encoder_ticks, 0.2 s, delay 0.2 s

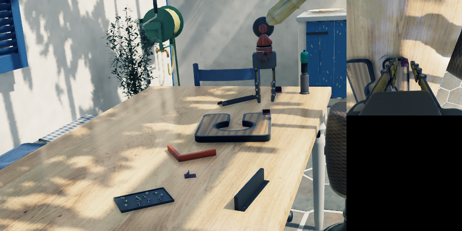R joints -11 -25 55 100 0 50 90, 424 75 93, 0 0 -100, -98 -19 0, 40. Torso joints 57. Base. Camera 6 2071 591, 37 -89 -26, -93 -36 -8
1926,1766,2674,3180,2047,2620,3073,40,57,0,0,2048

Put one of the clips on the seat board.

2033,1756,2650,3185,2046,2650,2959,42,57,0,0,2048
